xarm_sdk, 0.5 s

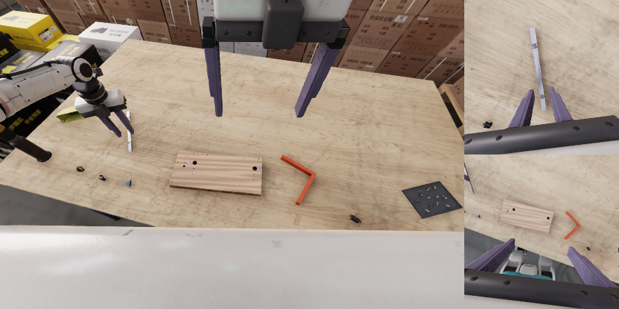R 370 -43 371, 0 0 -100, 0 -100 0, 128. L 568 416 48, 0 0 -100, 34 -94 0, 35. Base. Camera 138 1 596, 52 1 -86, 1 -100 0
right.set_servo_cartesian([369.8, -43.1, 371.0, -179.9, 0.2, 0.1])
right.set_gripper_position(850)
left.set_servo_cartesian([567.8, 416.3, 48.1, 179.8, 0.1, 19.9])
left.set_gripper_position(233)
base.move(0.0, 0.0, 0.0)

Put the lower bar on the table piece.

left.set_servo_cartesian([566.6, 417.4, 29.9, 179.9, 0.1, 19.4])
